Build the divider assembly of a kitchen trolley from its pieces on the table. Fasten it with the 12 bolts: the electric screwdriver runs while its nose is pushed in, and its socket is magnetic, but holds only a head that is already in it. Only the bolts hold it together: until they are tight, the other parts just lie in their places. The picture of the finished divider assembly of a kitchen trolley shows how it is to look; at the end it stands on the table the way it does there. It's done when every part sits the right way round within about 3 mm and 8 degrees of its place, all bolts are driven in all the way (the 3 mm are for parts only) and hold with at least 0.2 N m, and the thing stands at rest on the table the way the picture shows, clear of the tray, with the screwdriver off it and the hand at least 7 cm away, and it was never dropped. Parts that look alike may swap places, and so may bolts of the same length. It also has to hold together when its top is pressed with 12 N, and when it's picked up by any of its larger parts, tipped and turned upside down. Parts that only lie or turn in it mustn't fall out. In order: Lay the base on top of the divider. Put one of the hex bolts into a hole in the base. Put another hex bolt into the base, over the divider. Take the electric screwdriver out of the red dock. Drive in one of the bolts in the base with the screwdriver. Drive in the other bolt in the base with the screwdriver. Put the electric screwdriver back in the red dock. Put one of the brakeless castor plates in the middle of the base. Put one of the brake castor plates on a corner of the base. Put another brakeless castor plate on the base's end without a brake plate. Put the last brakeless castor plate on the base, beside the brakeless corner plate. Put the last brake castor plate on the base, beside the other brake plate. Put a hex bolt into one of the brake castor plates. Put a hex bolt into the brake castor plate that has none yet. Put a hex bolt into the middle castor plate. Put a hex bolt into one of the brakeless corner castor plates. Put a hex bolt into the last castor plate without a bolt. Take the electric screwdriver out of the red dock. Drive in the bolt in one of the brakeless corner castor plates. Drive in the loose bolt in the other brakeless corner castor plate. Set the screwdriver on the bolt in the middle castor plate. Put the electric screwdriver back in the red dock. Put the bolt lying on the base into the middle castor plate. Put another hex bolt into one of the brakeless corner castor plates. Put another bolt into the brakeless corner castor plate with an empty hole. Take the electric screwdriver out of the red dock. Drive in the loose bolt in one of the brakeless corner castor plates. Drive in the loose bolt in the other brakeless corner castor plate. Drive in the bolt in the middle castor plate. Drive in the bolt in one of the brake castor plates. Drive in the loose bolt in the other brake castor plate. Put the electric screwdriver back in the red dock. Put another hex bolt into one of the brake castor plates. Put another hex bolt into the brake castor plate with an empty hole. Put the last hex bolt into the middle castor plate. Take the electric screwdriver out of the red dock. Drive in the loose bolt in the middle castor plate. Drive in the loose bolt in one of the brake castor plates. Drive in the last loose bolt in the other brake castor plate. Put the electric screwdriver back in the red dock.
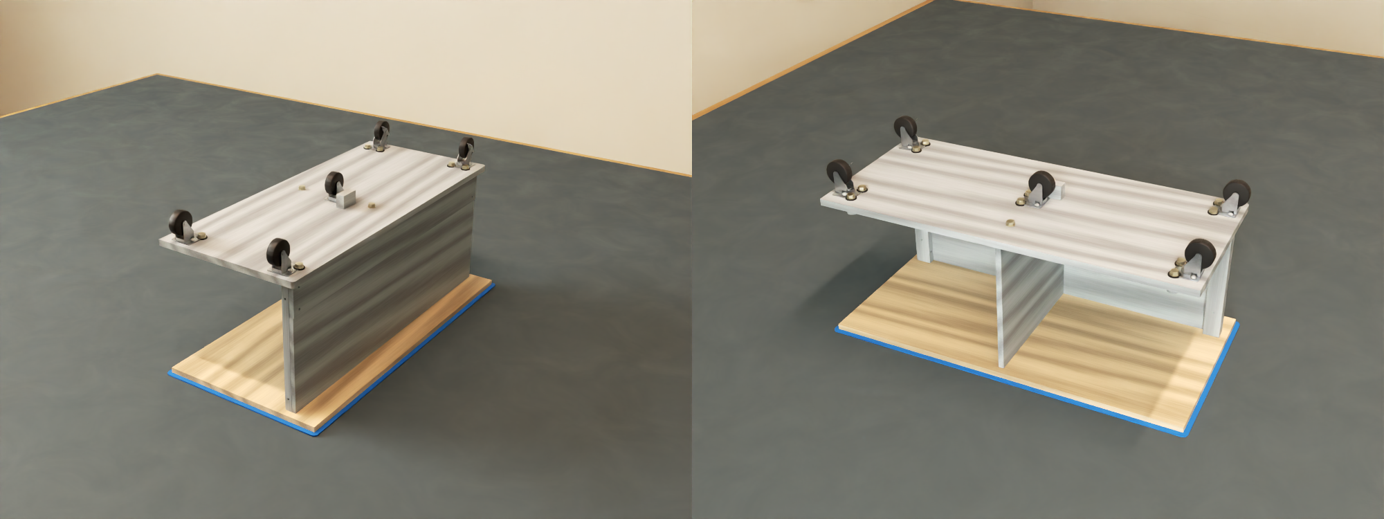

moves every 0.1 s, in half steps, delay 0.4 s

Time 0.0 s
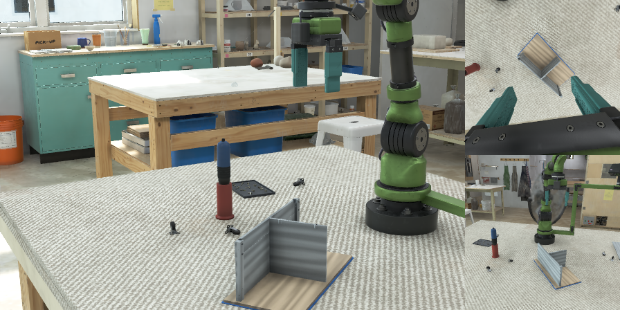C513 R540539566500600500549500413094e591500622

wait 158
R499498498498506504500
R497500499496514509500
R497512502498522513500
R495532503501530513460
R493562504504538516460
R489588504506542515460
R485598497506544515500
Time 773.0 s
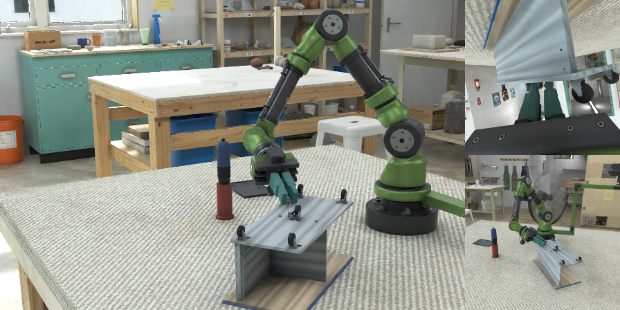C513 R529596575526532409596500527012e556515648

hold
hold
R500502500500500500488
hold
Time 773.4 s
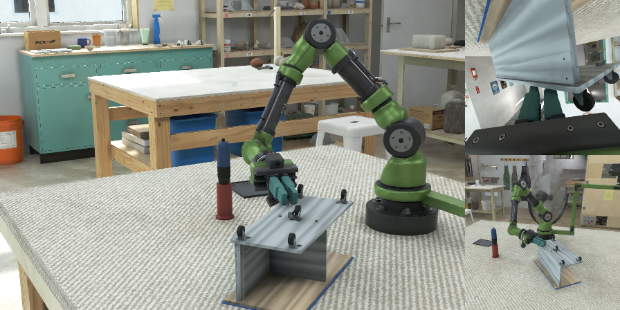C513 R529596575526522406596500527012e552519651

hold
hold
hold
hold
hold
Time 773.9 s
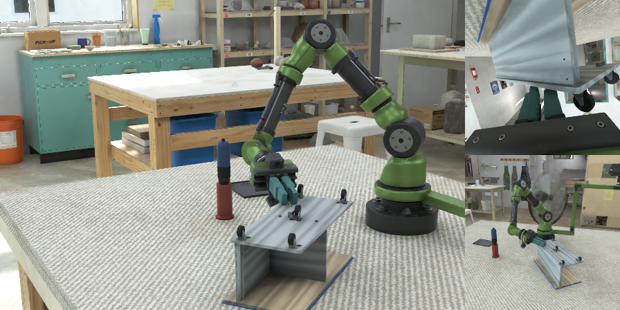C513 R529596575526522406596500527011e552519651

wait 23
R500498500
R501496502
R501492502
R500488500
R499484498506500499500
R500478496517498497500
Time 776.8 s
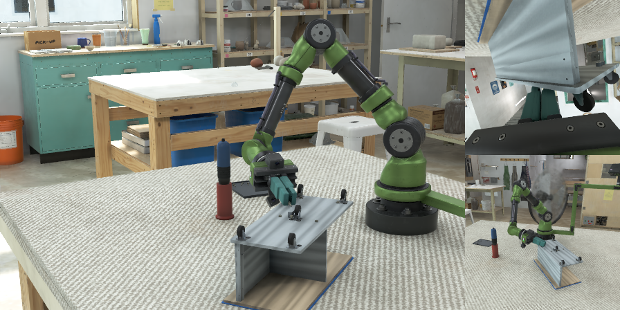C513 R529596575526522406596500527006e552519651

R502470492530496497500
R506462487542494497500
R515458487551494501500
R528454484558492504500
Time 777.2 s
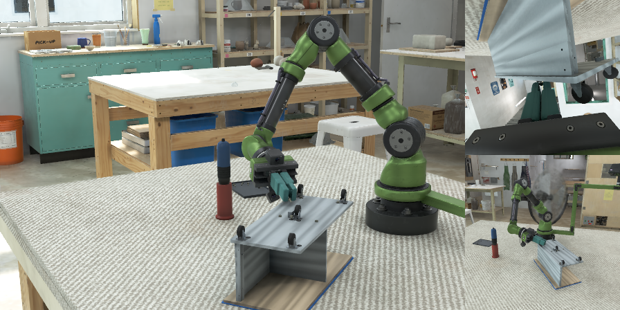C513 R529594575526524407596499527006e554517650

R548460484559490510500
R572474484558486520500
R584490486555484528500
R582504495554484534500
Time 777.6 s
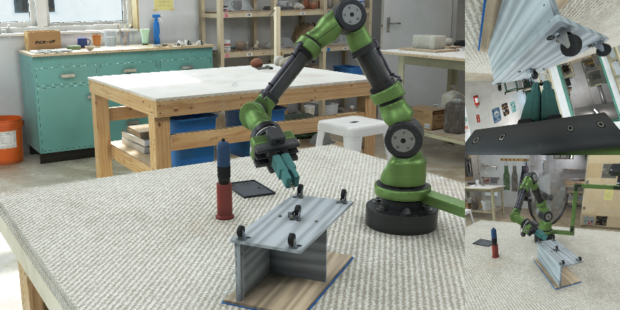C513 R531586572530551419595489529006e569506639

R569516504554486534500
R547530514550490531500
R530540520543492526500
R519544521532496521500
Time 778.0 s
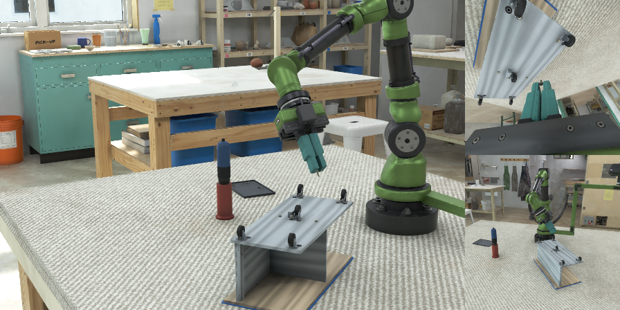C513 R545580569526584453594489533006e593500630

R511540519522498515500
R505530513515498510500
R502520508508498507500
hold
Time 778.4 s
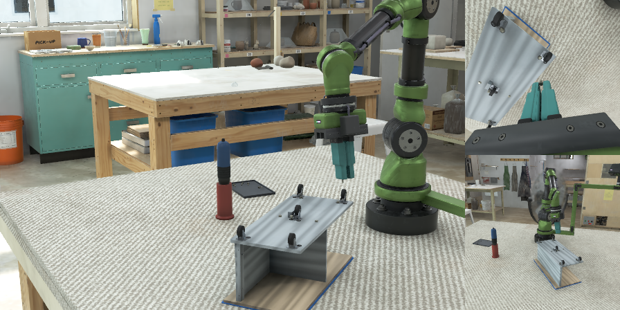C513 R557586571507599489592498539006e604499628

hold
hold
hold
hold
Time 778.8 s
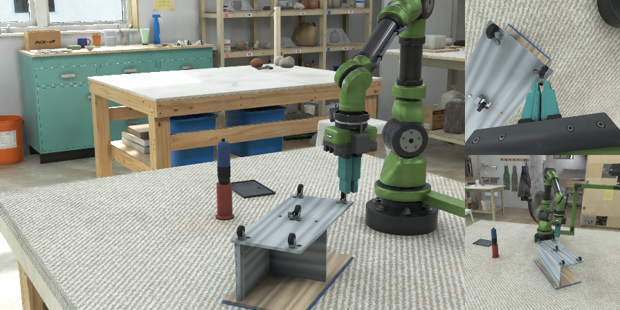C513 R559593574498600502592501540006e601499628

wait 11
R500504500
R500512500
R502516499
R502514499
R500510500
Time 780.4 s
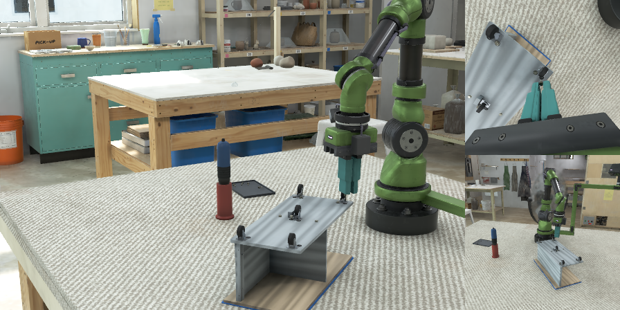C513 R559593575498600502592501540006e602499628

R500506500
R500504500
R501504502
hold
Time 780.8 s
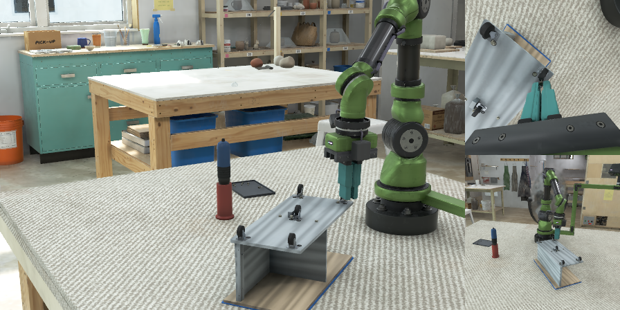C513 R559596574498600502592501540006e599499628

R498502501
hold
R500502500
R500502500
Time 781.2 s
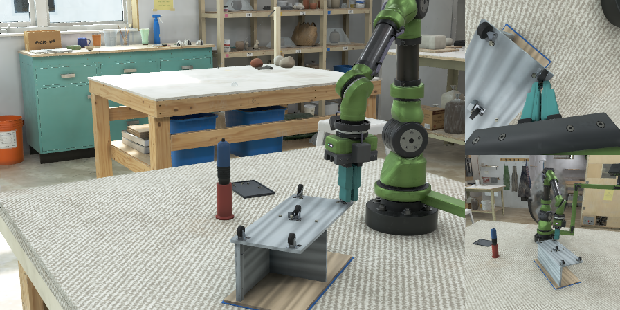C513 R559597575498600503592501540006e599499628

R500504500
hold
hold
hold
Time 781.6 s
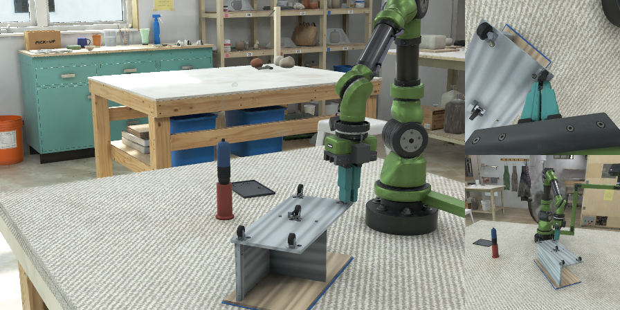C513 R559597575498600502592501540006e598499627

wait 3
R501500497
R501502497
R501504497
hold
R502504499
R502504499
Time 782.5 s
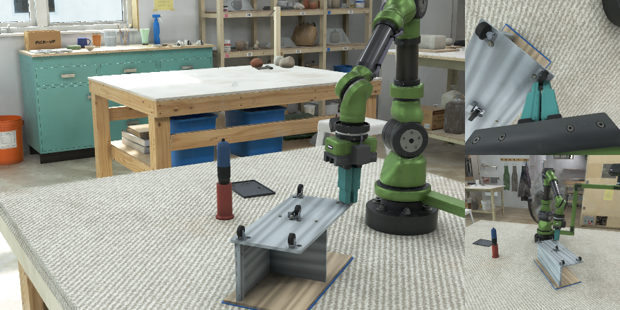C513 R559598574498600502592501540006e598499627

hold
R500502500
hold
hold
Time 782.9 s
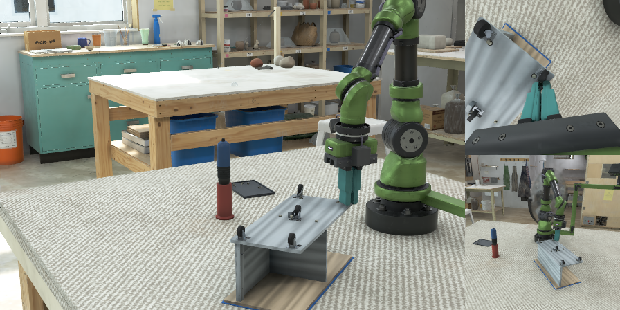C513 R559599574498600503592501540006e597499627

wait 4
R499502503
R498502504
hold
R497502499
hold
R499502498
